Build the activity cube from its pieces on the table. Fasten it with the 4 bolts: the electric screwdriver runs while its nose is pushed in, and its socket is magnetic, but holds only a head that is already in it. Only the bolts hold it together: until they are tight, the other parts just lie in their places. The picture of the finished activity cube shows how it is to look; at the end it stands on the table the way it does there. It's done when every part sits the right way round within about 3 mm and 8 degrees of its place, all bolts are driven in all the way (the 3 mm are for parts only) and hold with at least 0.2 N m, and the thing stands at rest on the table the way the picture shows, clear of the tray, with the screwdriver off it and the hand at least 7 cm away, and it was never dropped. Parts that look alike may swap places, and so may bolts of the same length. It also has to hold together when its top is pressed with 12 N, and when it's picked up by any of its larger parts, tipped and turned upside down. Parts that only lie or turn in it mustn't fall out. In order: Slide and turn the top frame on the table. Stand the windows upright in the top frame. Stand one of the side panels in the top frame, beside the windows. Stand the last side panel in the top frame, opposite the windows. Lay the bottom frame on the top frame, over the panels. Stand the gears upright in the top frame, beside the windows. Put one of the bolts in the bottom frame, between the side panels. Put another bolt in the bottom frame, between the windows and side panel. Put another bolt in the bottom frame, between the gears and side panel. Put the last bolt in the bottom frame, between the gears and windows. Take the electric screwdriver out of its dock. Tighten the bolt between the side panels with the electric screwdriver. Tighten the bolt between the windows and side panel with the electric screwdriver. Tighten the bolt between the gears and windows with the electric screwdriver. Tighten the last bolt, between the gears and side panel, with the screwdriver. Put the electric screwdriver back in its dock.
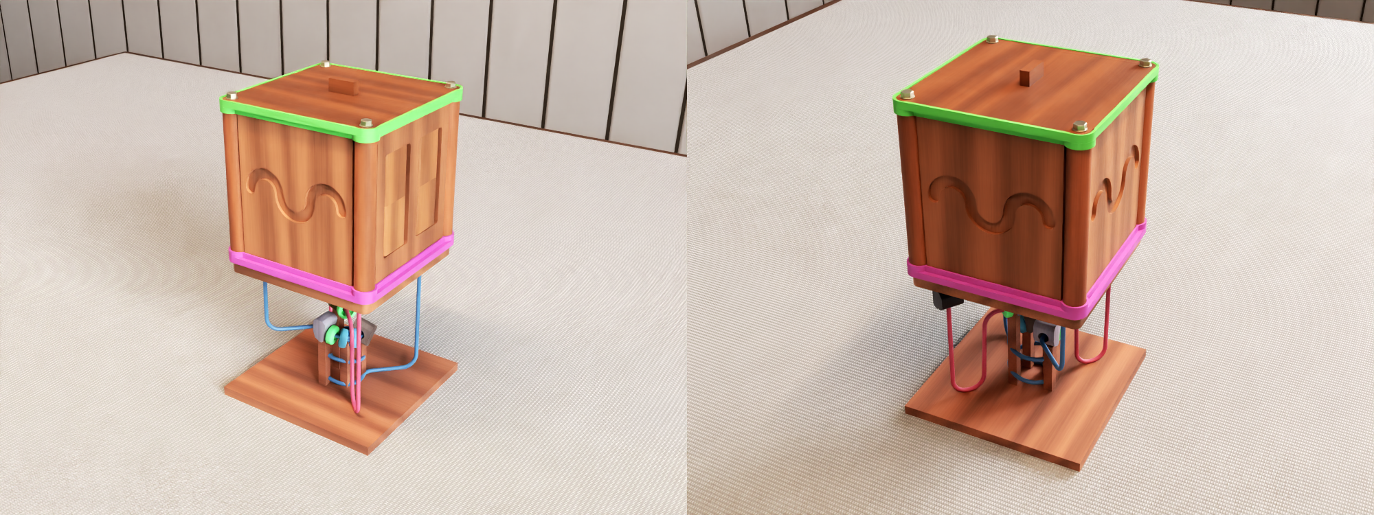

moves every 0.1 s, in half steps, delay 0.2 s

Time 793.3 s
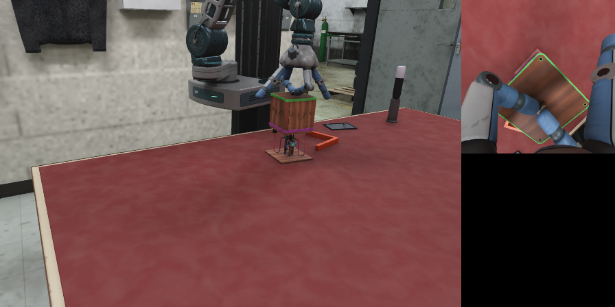C521 R556557517495600495463503593003t500488627i619500643m500511626r381500643e509460562

hold
Ri501500499r499500499
hold
Ri502500498m500500499r498500498
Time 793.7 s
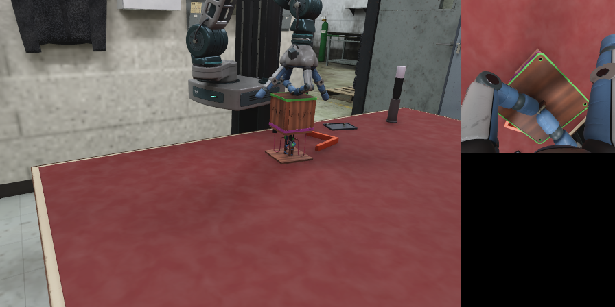C521 R556557517495600495463503593003t500488627i618500643m500511627r385500646e509460562

Rr497500498
Ri502500498r497500497
Rm500499500
Rm500499499r501500500
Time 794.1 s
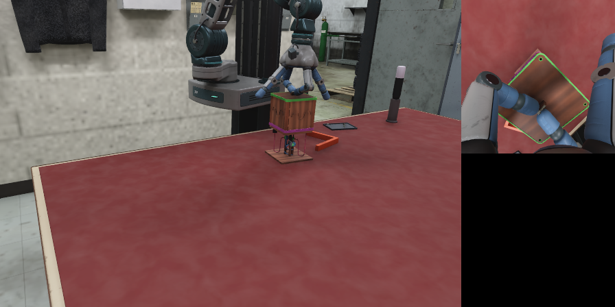C521 R556557517495600495463503593004t500488627i620500642m500511627r383500644e509460562

Rt500501499i499500501m500498499r502500502
Ri498500502
Rr502500502
Rm500499500r503500502
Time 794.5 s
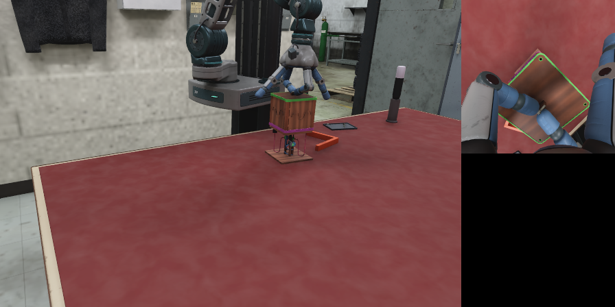C521 R556557517495600495463503593003t500488627i620500642m500511626r383500644e509460562

hold
Rr501500500
Rr498500499
Ri501500499m500500499r497500498
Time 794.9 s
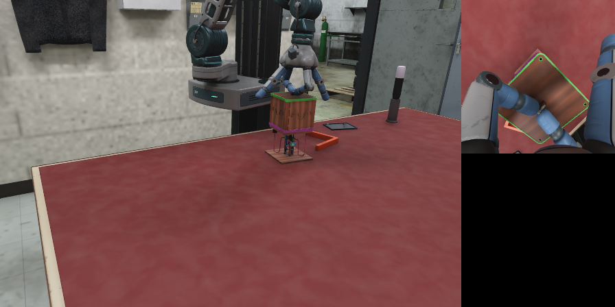C521 R556557517495600495463503593003t500488627i619500643m500511627r386500646e509460562

Rt500500501r497500498
Ri502500498m500501500r497500498
R500496500t500501500m500499500
R500494500t500501499i501500499r500500499
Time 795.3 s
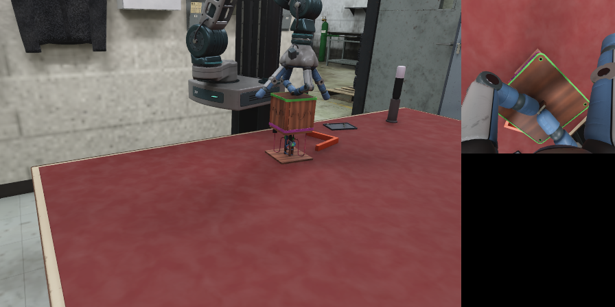C521 R556557517495600495463503593004t500488628i619500642m500511627r383500644e509460562

R499490502501500498500r499500499
R499484502r501500500
R497480498502500494500i498500501
R499478494502500490500r499500500
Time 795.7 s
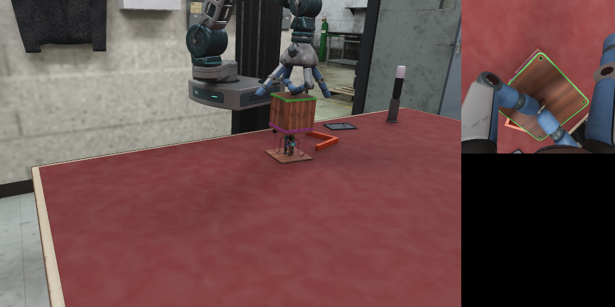C521 R556556517495600495463503593004t500489627i620500641m500511627r382500643e509459563

R497478490506502485500i499500501
R497478490508502481500i501500499r498500499
R495480489508502481500r499500499
R495484487509502480500i501500499r497500498
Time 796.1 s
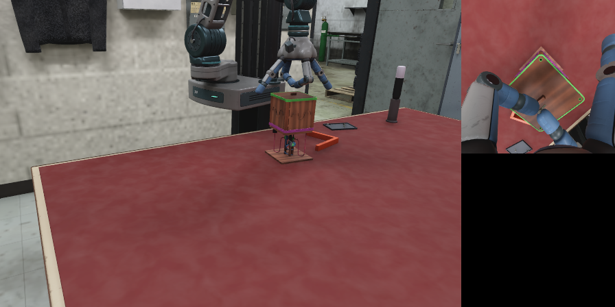C521 R556551516502600497464503593003t500489627i619500642m500511627r381500643e504458563

R496488485509502480500i502500499
R494490484511502478500
R494492481509502477500
R494496481509502477500r499500499
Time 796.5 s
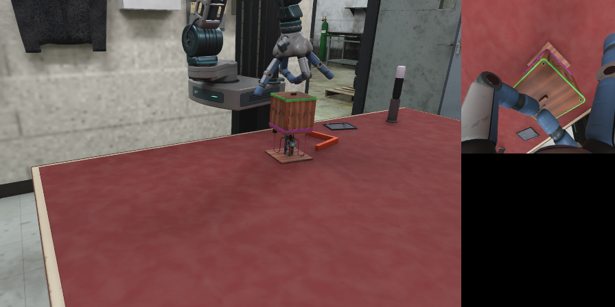C521 R555547513518598504466503594003t500489627i621500641m500511627r379500640e498458561

R494502481512504476500i501500499
R495504479511504474500
R493508478511502474500
R494514481511502474500
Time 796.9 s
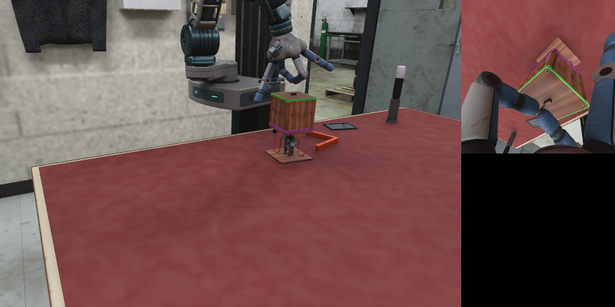C521 R555547510535593510468502595003t500489627i622500640m500511627r378500640e494460556

R494520481510504473500
R494524484510504473500
R495524487510502475500
R497524490509502480500
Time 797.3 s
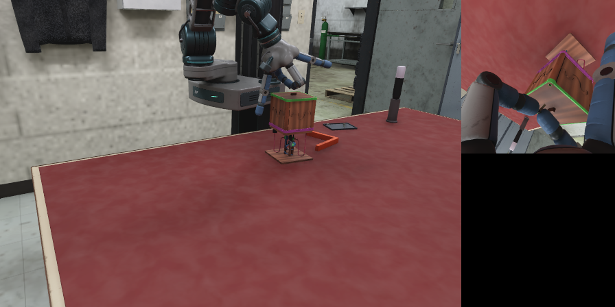C521 R554549506550585515470501595003t500489627i622500640m500511627r378500640e489464549

R499518494506502485500
R498512496502502490500
hold
hold
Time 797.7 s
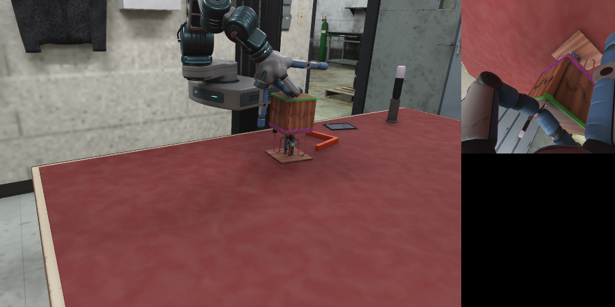C521 R554554504562576519472500596003t500489627i622500640m500511627r377500640e486470541

hold
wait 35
R500500500501500498500
R499500502503500492500
R500500503504500488500
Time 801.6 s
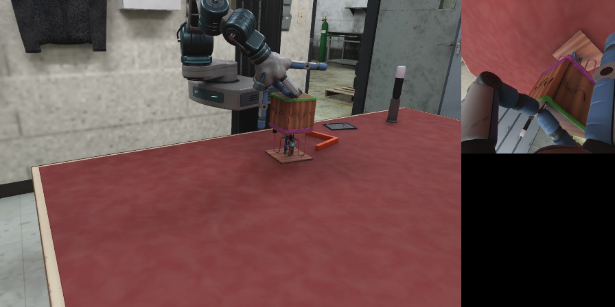C521 R553554504564575519472500596003t500489627i622500640m500511627r377500640e485470541

R499500502502500490500
R502502501
hold
R503502502
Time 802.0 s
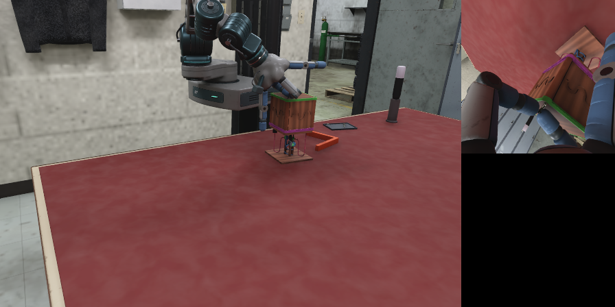C521 R554554504569570520472500596003t500489627i622500640m500511627r377500640e484472539

hold
R502502501
R502502501
R502502501
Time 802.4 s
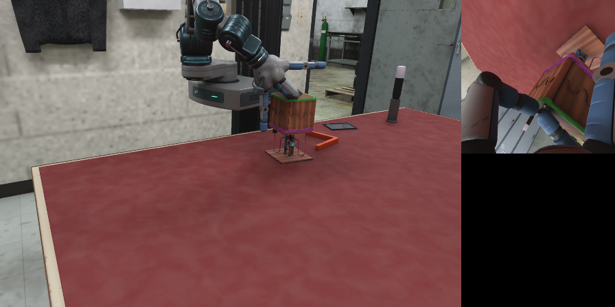C521 R554555504569570520472500596003t500489627i622500640m500511627r377500640e484472539

hold
hold
hold
hold
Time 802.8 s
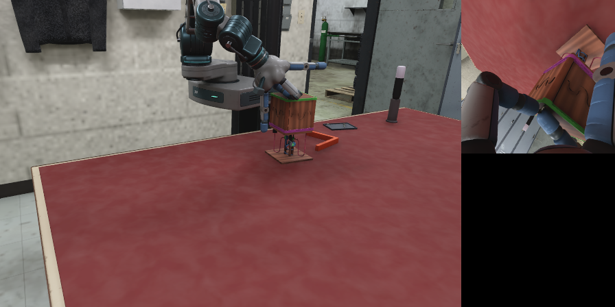C521 R554555504569570520472500596003t500489627i622500640m500511627r377500640e484472539

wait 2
R499500502502500494500
R499500502505500489500
R498500499505500486500m500501500
R498500499505500486500
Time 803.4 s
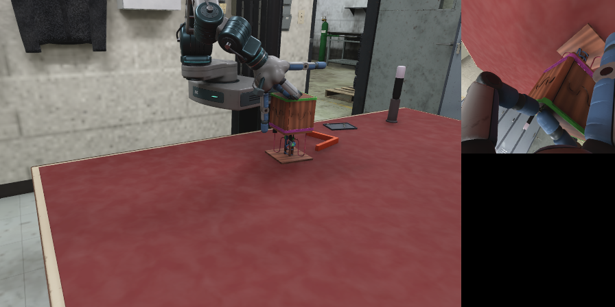C521 R554555505571568521472500596003t500489627i622500640m500511627r377500640e484473538

R500498500505500486500
R500498500503500485500
R500500500503500485500i502500498r498500498
R498498499505500486500
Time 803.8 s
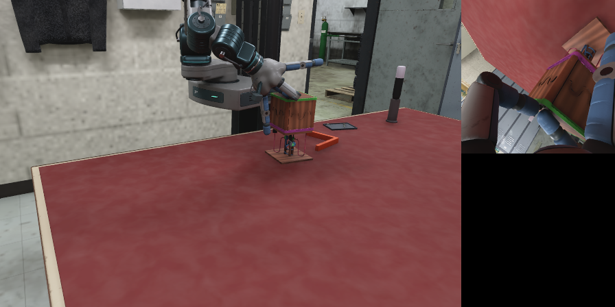C521 R554555504576561523472499596004t500489627i622500640m500512627r377500640e482476535

R498498499506500485500r499500499
R499498502506500485500
R497498500505500486500
R498498499503500485500
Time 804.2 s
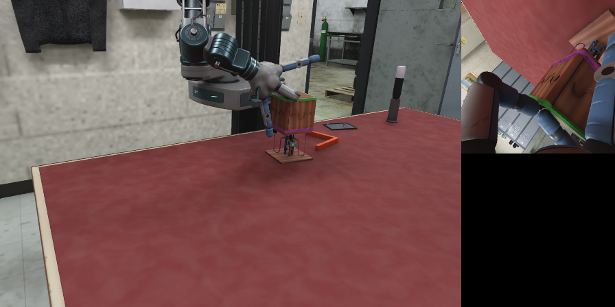C521 R555554504583550525471499596004t500489627i624500638m500512627r376500638e480481531

R500500500
hold
hold
hold
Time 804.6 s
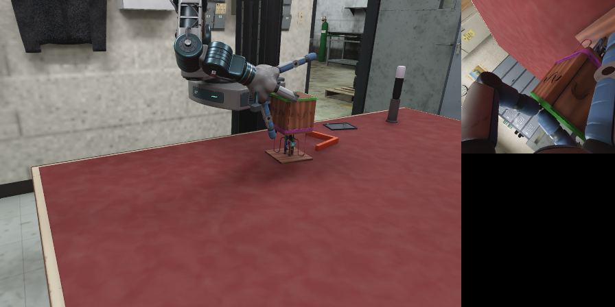C521 R554554504587543526471500596004t500489627i624500638m500512627r376500638e478485528

Re493510503
hold
hold
hold
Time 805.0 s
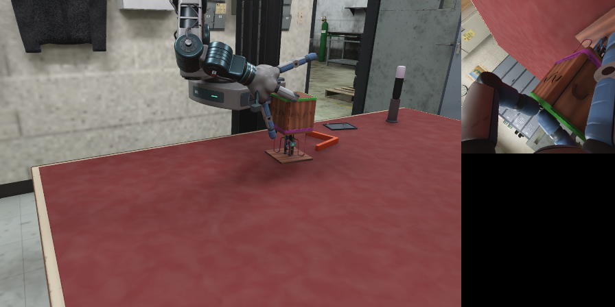C521 R554554504587543526471500596004t500489627i624500638m500512627r376500638e477486529

hold
hold
hold
hold
